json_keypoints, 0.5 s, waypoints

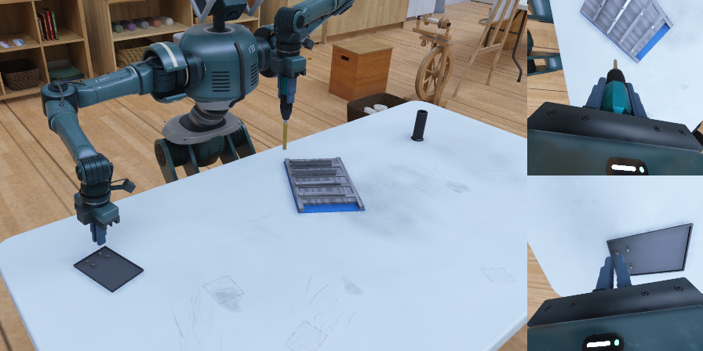R 347 -579 815, -13 -4 -99, 96 25 -13, 7. L 382 -12 1078, 1 0 -100, 99 -11 1, 34. Base. Camera 1356 -873 1575, -67 54 -50, 62 79 3
{"right": {"points": [362.9, -574.7, 933.9, 334.2, -582.4, 816.8, 360.3, -575.5, 813.1]}, "left": {"points": [381.0, -12.3, 1197.8, 409.0, -15.3, 1078.1, 355.7, -9.2, 1077.5]}, "base": [0.0, 0.0, 0.000]}

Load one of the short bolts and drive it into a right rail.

{"right": {"points": [364.4, -588.4, 908.9, 335.4, -596.8, 791.9, 362.8, -589.5, 788.0]}, "left": {"points": [380.7, -12.1, 1199.2, 392.2, -13.4, 1079.3, 372.0, -10.8, 1079.1]}, "base": [0.0, 0.1, 0.000]}
